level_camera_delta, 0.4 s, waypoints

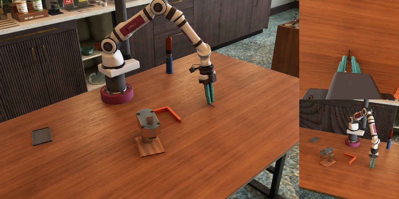R 253 709 1235, 14 98 -15, -75 0 -66, 13. Camera 737, -3 49 87, 100 5 0

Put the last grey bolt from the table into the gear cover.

R502514499500500500500
